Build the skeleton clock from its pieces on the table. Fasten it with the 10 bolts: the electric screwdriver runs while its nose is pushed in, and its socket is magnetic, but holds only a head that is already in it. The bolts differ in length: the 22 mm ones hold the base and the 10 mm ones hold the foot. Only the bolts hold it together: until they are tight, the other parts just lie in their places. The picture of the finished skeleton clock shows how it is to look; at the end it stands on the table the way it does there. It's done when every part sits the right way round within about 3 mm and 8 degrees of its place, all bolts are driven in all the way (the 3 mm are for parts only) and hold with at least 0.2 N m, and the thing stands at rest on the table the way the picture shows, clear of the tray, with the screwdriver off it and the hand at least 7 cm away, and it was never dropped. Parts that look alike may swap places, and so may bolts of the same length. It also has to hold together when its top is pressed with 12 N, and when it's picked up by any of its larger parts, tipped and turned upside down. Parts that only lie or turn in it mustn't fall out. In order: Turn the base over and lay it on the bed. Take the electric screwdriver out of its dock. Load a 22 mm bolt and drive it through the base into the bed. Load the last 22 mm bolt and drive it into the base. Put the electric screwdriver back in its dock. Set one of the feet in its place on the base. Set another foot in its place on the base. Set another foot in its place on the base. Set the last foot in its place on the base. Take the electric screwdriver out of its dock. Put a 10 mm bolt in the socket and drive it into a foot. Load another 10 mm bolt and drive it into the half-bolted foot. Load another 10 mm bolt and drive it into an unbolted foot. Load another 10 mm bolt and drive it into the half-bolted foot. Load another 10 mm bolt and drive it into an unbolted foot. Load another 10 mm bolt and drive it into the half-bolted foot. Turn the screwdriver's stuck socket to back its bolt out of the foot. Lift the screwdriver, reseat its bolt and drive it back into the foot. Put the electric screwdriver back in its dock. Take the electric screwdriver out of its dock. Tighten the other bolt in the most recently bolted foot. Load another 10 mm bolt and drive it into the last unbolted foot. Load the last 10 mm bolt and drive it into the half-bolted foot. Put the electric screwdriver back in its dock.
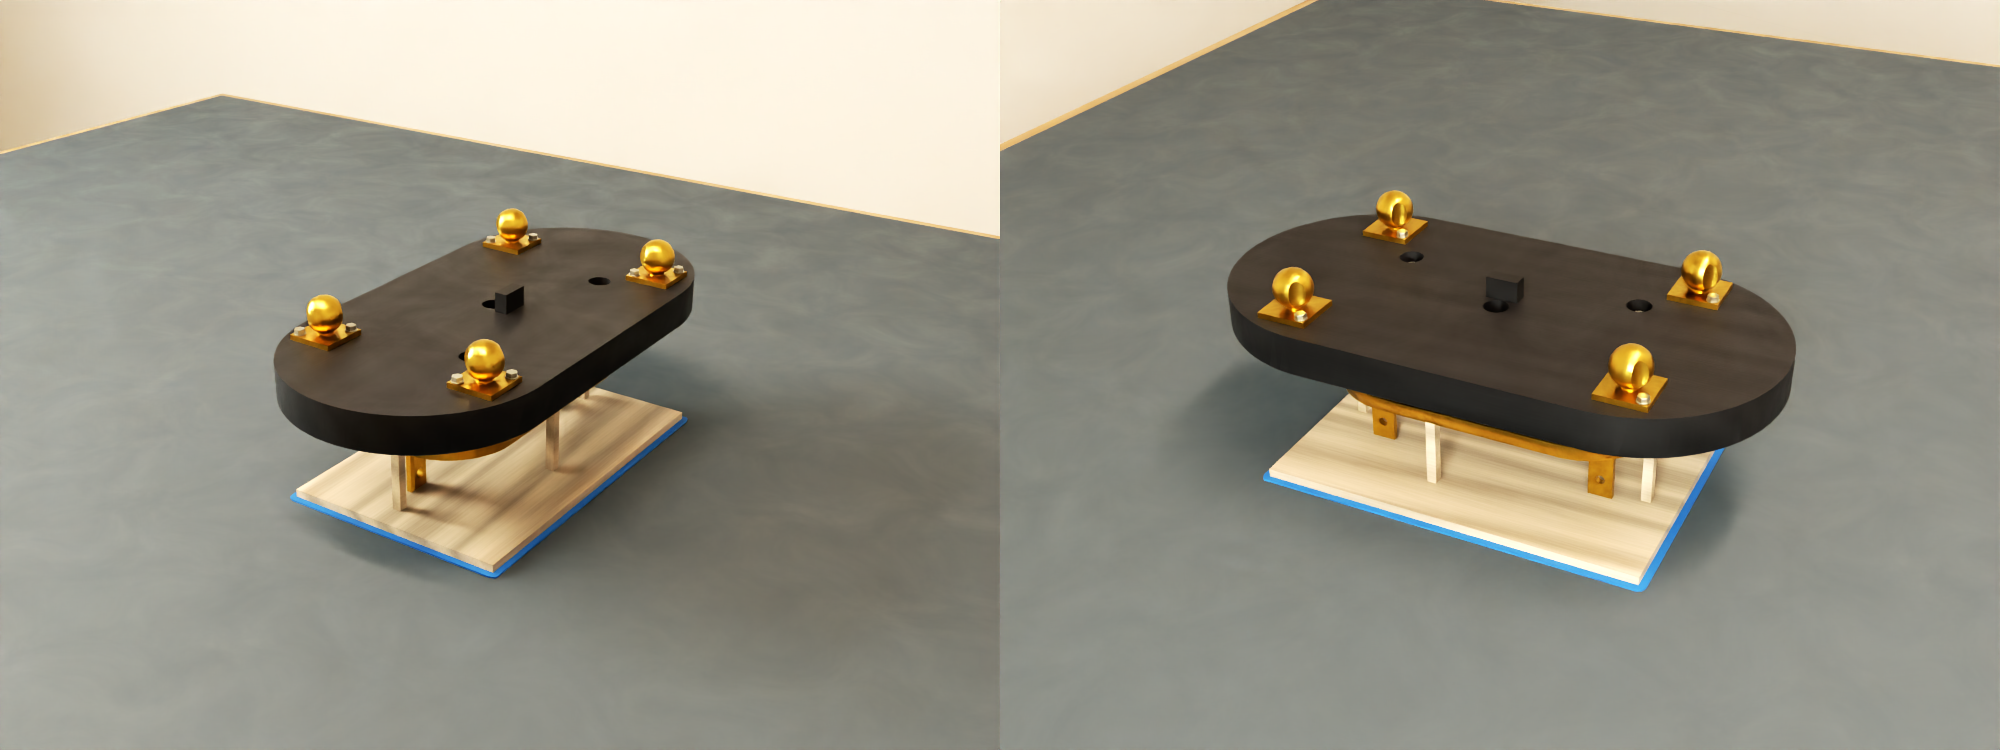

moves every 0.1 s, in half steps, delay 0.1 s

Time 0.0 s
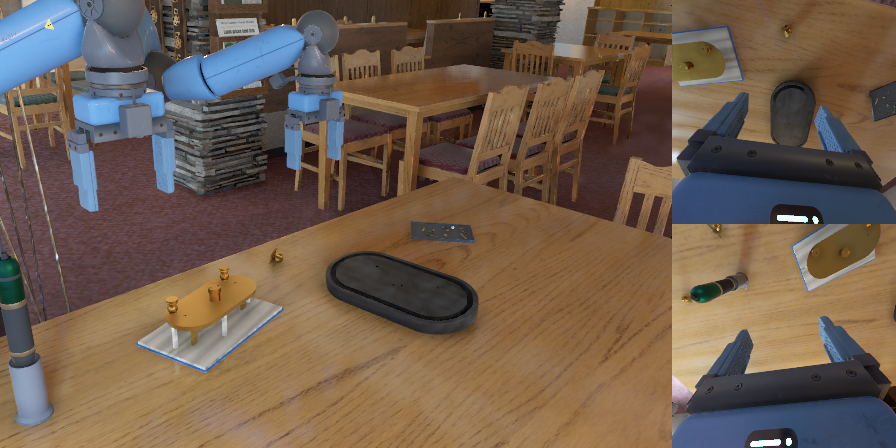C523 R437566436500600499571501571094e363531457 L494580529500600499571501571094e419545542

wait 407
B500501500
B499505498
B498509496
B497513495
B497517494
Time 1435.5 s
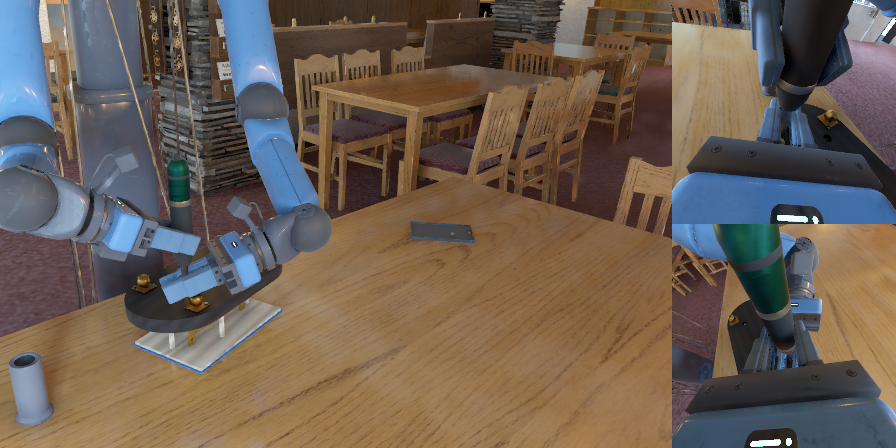C523 R450588453568546557563502422030e378566493 L441606449412529462460499592014e468558540

R498500500
hold
hold
hold
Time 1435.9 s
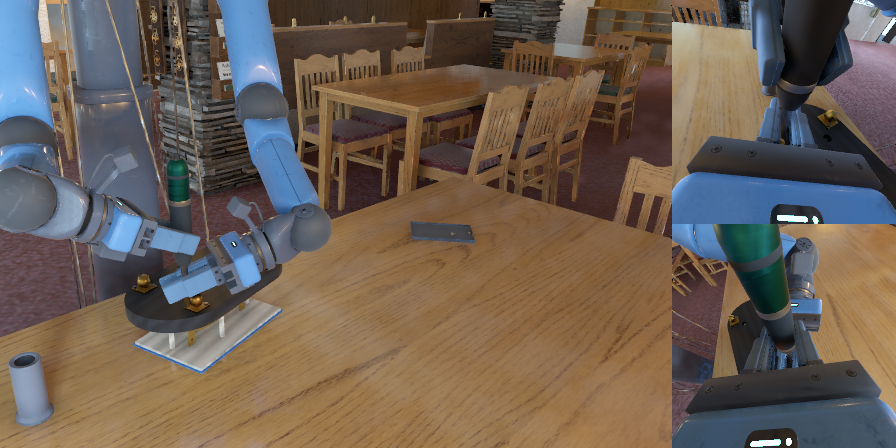C523 R450588453568546557563502422030e378566493 L441606449412529462460499592014e468558540

hold
hold
hold
hold
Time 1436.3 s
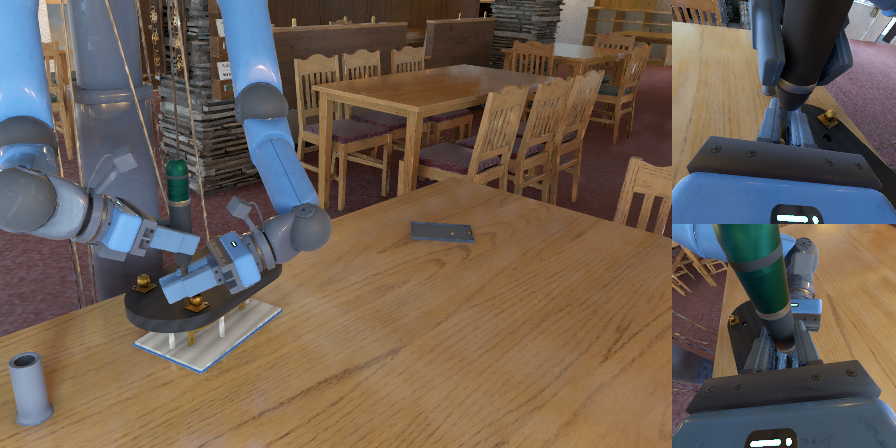C523 R450588453568546557563502422030e378566493 L441606449412529462460499592014e468558540

hold
hold
hold
hold
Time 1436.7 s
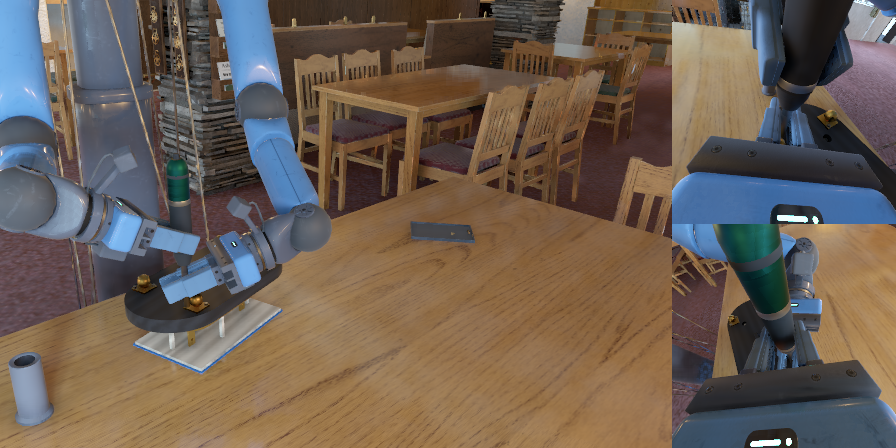C523 R450588453568546557563502422030e378566493 L441606449412529462460499592014e468558540

hold
hold
hold
hold
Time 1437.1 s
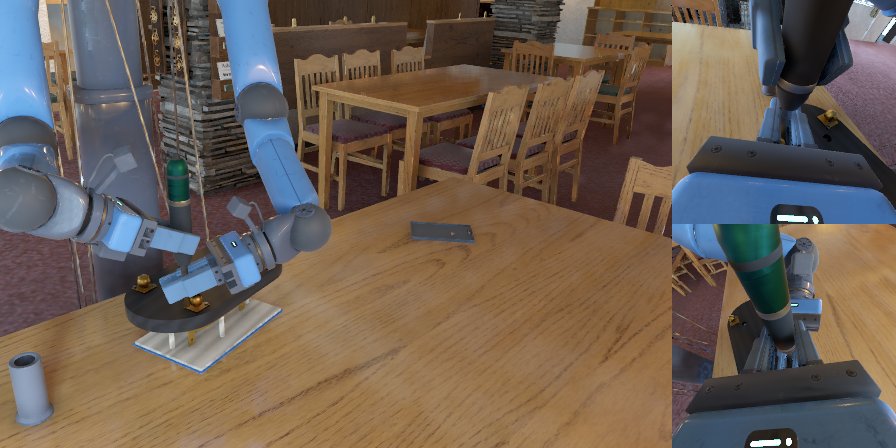C523 R450588453568546557563502422030e378566493 L441606449412529462460499592014e468558540

hold
hold
hold
hold
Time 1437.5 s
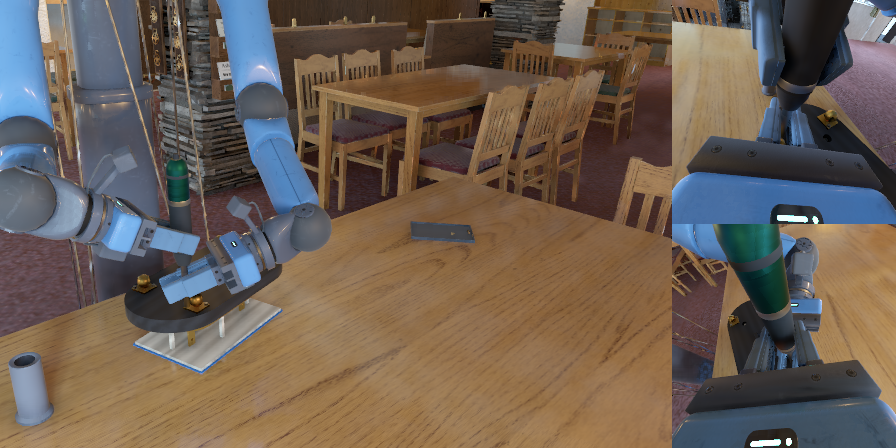C523 R450588453568546557563502422030e378566493 L441606449412529462460499592014e468558540

hold
hold
hold
hold
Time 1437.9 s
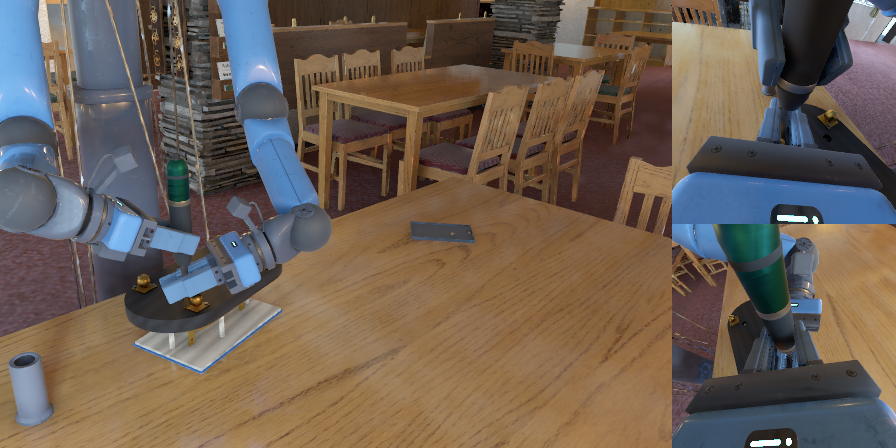C523 R450588453568546557563502422030e378566493 L441606449412529462460499592014e468558540

hold
hold
hold
hold
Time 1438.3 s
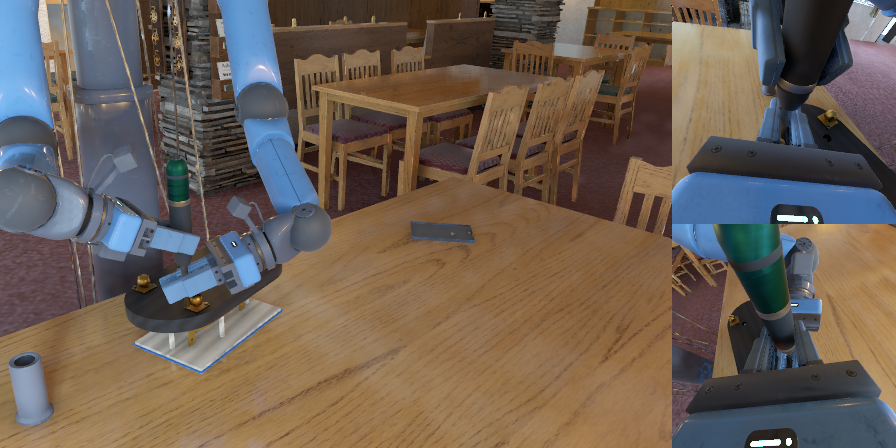C523 R450588453568546557563502422030e378566493 L441606449412529462460499592014e468558540

hold
hold
hold
hold
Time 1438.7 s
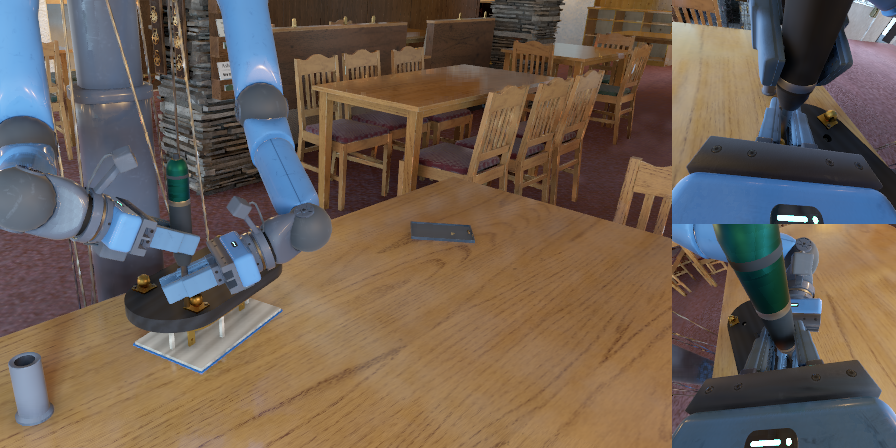C523 R450588453568546557563502422030e378566493 L441606449412529462460499592014e468558540

hold
hold
hold
hold
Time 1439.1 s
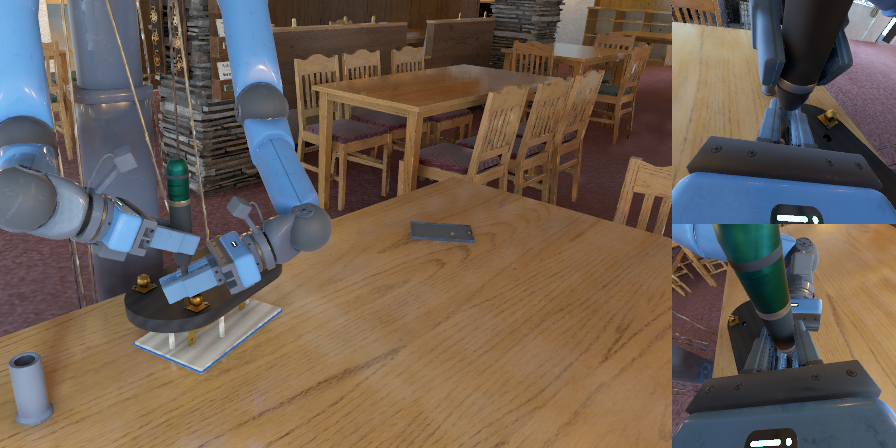C523 R450588453568546557563502422030e378566493 L441606449412529462460499592014e468558540

hold
hold
hold
hold
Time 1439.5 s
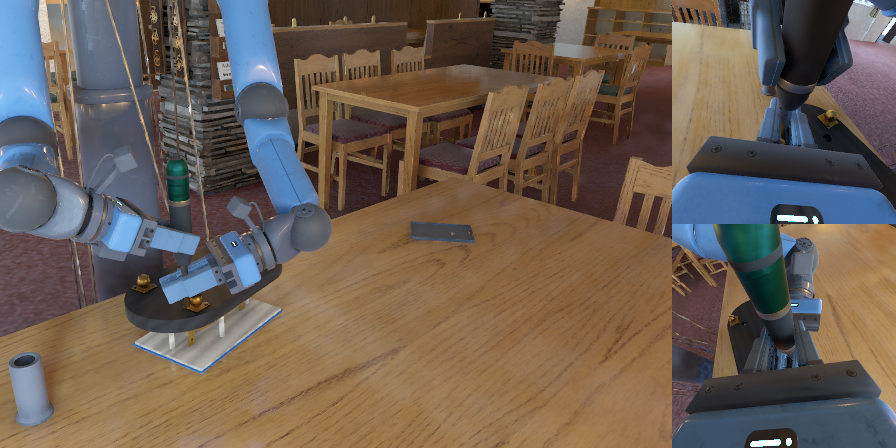C523 R450588453568546557563502422030e378566493 L441606449412529462460499592014e468558540

hold
hold
hold
hold
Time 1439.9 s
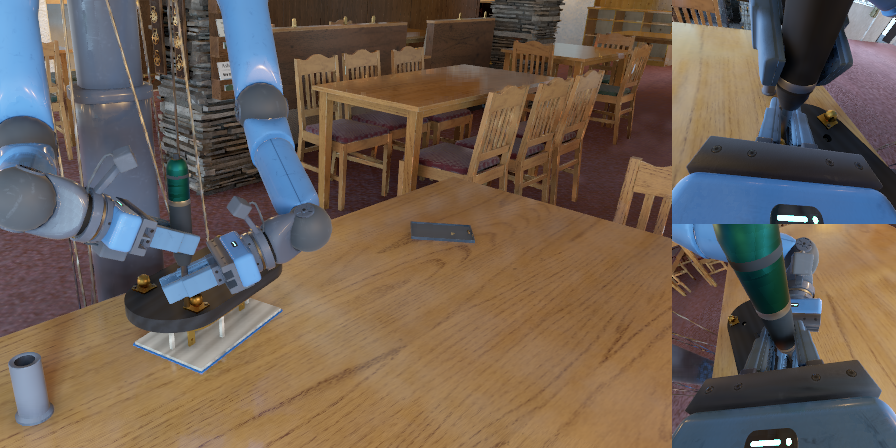C523 R450588453568546557563502422030e378566493 L441606449412529462460499592014e468558540

hold
hold
R498500500498508502500
R500500500498520502500
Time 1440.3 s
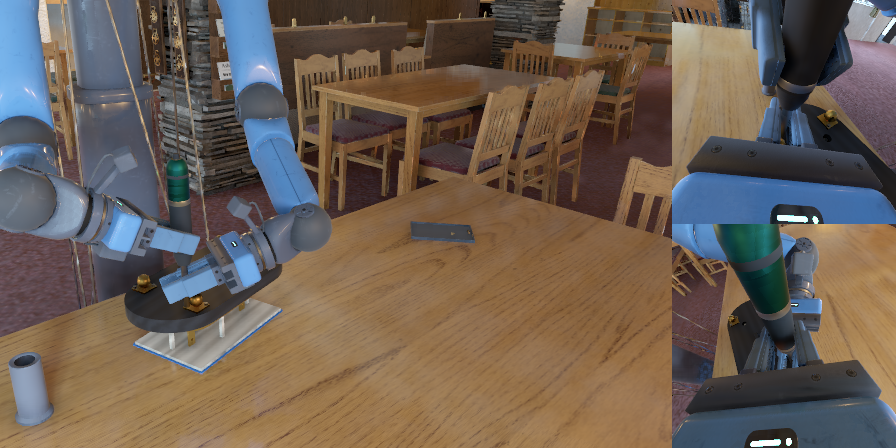C523 R450588453569546556562502422030e378566493 L441606449412529462460499592014e468558540

R500500500499530504500
R500500498500532502500
R500500498500532502500
R500500498500534502500
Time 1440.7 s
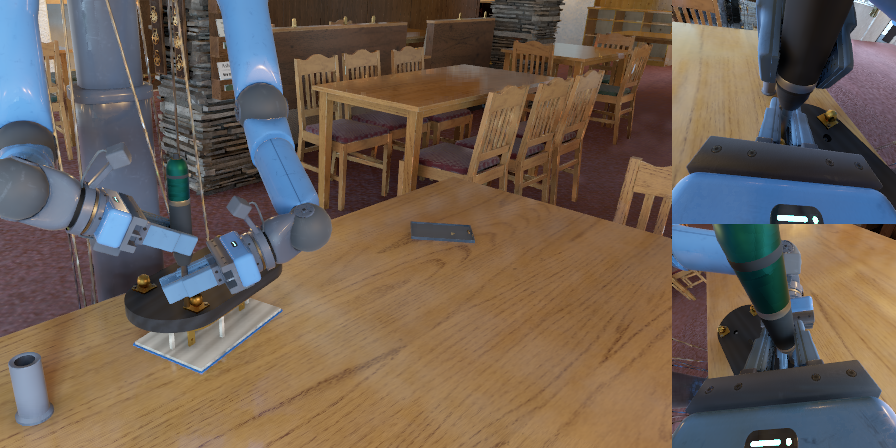C523 R451588453579546541545502411030e374569501 L441606449412529462460499592014e468558540

R498500498500534502500
R498500498500532502500
R498500500500524502500
R498500500500512502500
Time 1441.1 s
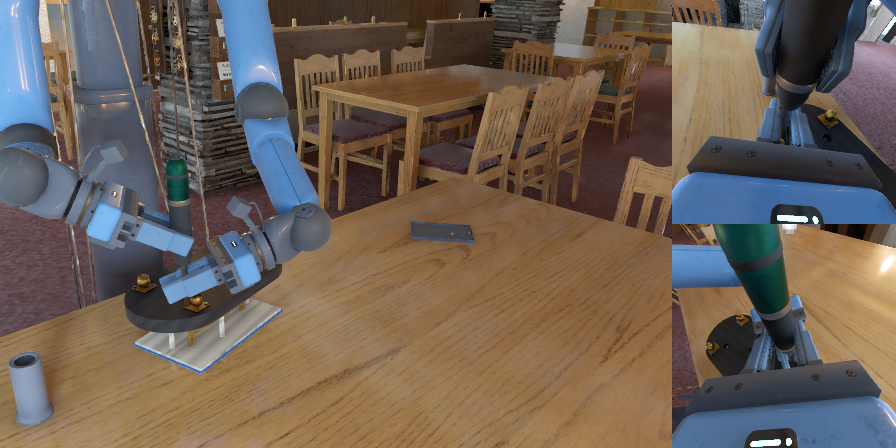C523 R451588452586547521522502403030e369573512 L441606449412529462460499592014e468558540

hold
hold
hold
hold
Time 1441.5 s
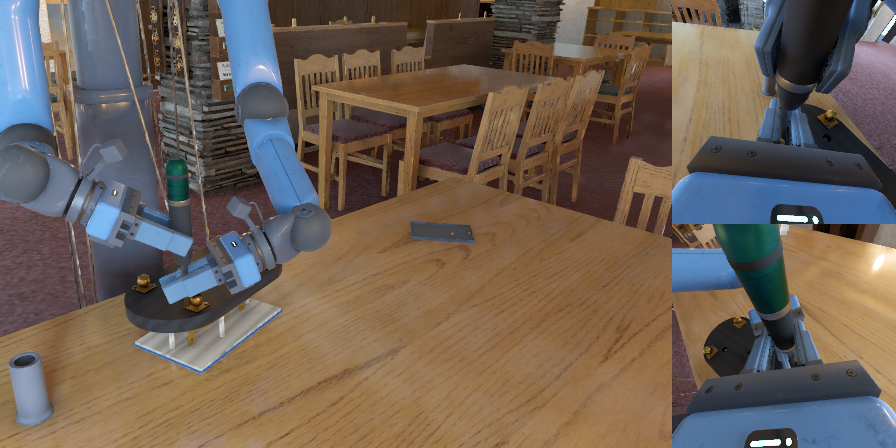C523 R451588452587547518519502402030e369573514 L441606449412529462460499592014e468558540

hold
hold
hold
hold
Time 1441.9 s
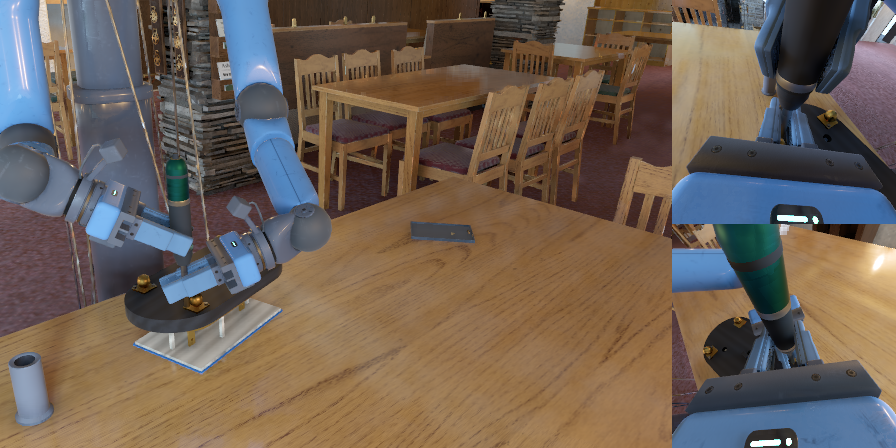C523 R451588452587547518519503402030e368573514 L441606449412529462460499592014e468558540

hold
hold
hold
hold
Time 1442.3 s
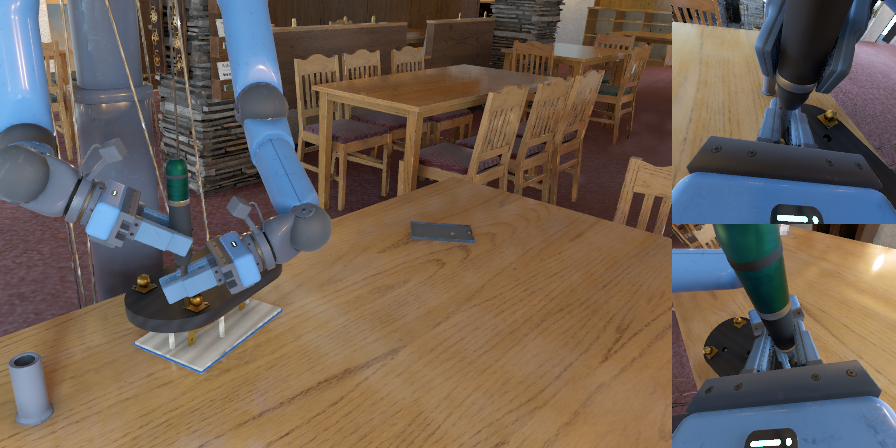C523 R451588452587546518519502402030e368573514 L441606449412529462460499592014e468558540

hold
hold
hold
hold
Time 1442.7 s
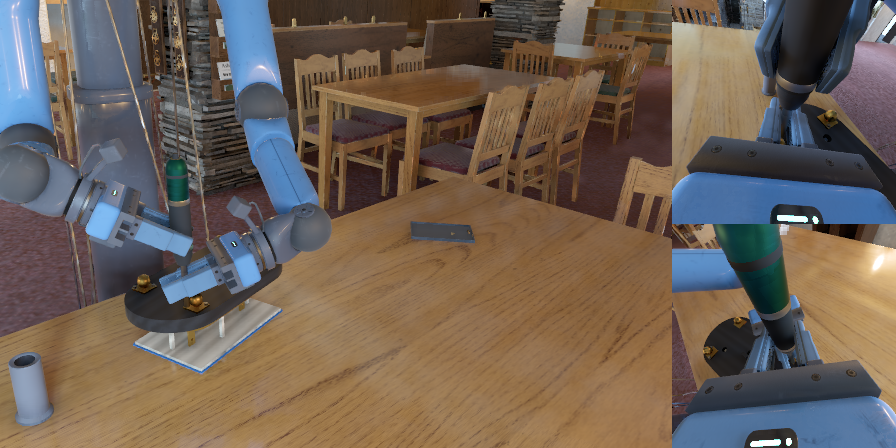C523 R451588452587547518519503402030e368573514 L441606449412529462460499592014e468558540

hold
hold
hold
hold
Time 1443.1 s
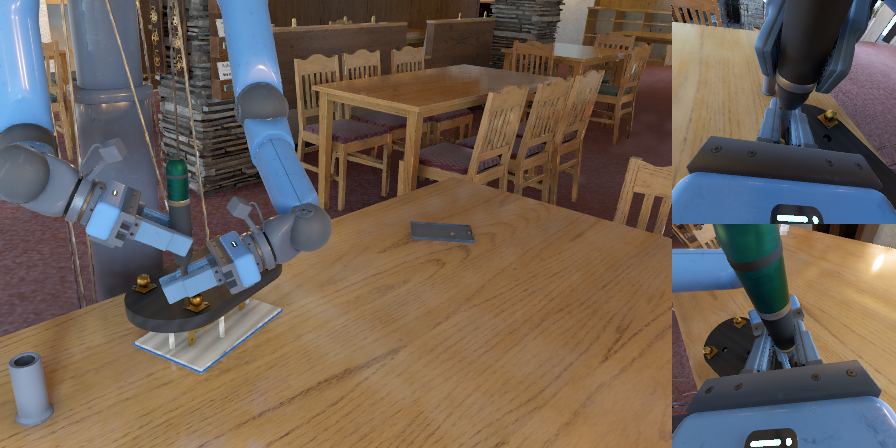C523 R451588452587547518519503402030e368573514 L441606449412529462460499592014e468558540

hold
hold
hold
hold
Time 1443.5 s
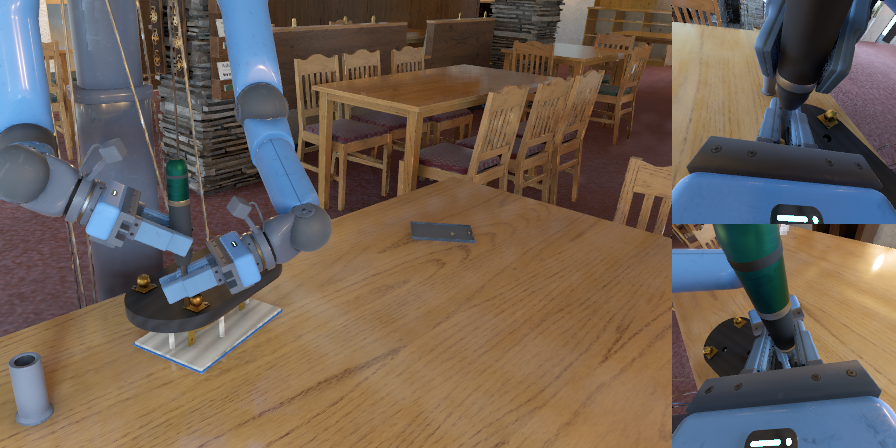C523 R451588452587547518519503402030e368573514 L441606449412529462460499592014e468558540

R498504502
R498508502
R498508502
R498508502
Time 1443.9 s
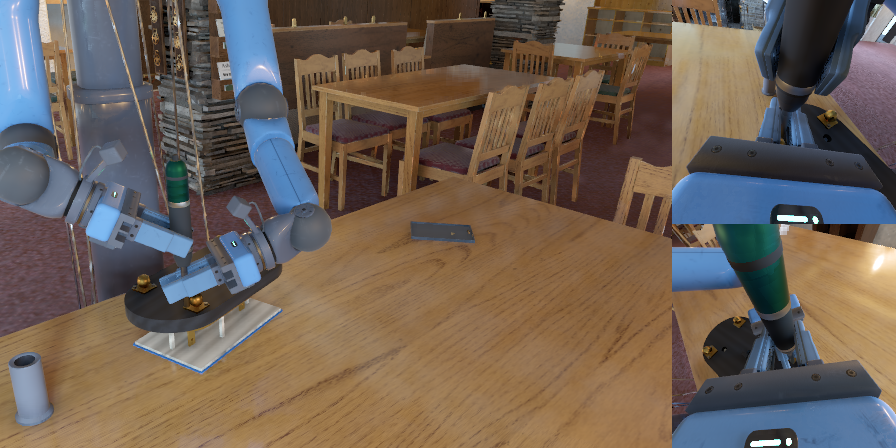C523 R451588452587546518520502402030e368573514 L441606449412529462460499592014e468558540

R498508500
R498510500
R498510502
R498512502
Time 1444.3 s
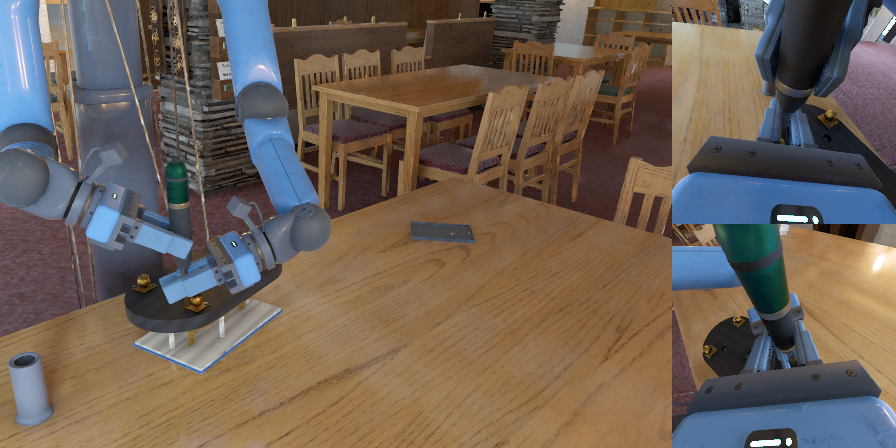C523 R451589452587546518519502402030e368573514 L441606449412529462460499592014e468558540

hold
hold
hold
R498514502
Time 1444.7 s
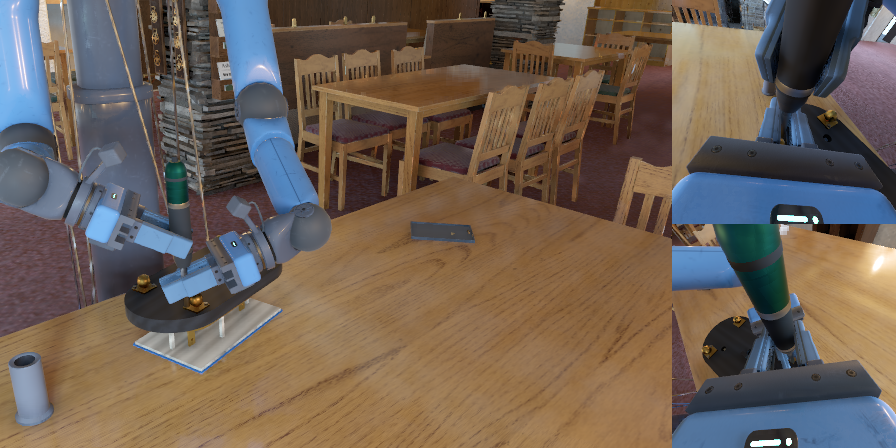C523 R451589452587546518519502402030e368573514 L441606449412529462460499592014e468558540

hold
hold
R500512502
hold
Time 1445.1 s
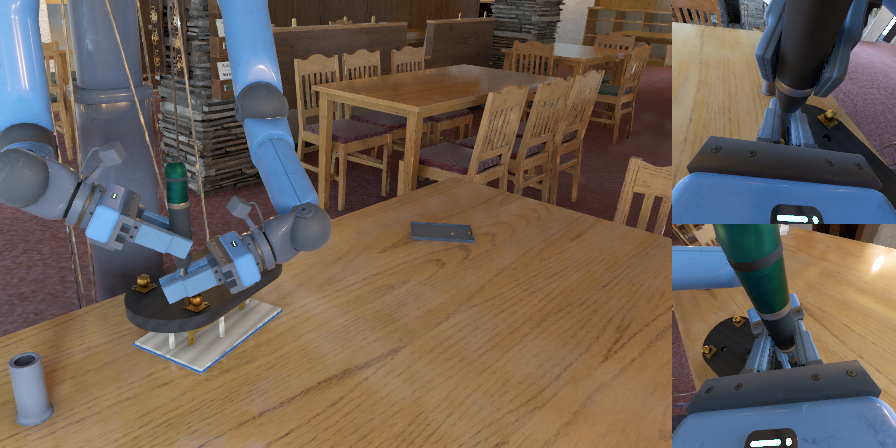C523 R451589452587546518519502402030e368573514 L441606449412529462460499592014e468558540

hold
hold
hold
hold
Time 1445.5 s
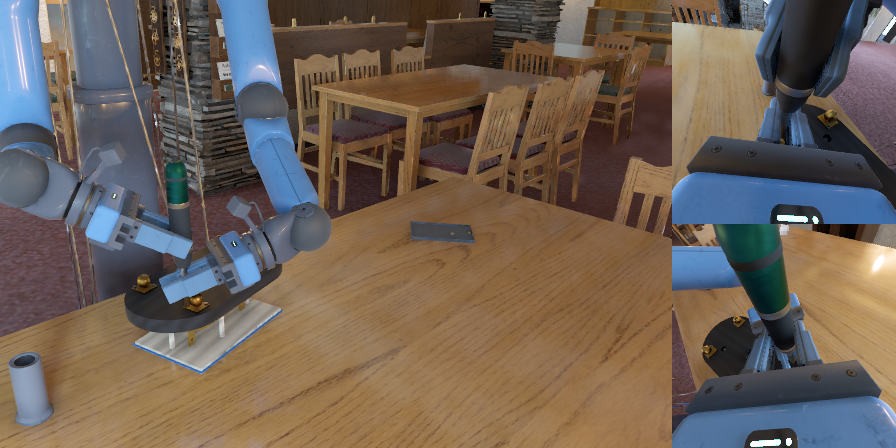C523 R451589452587546518519502402030e368573514 L441606449412529462460499592014e468558540

hold
hold
hold
hold
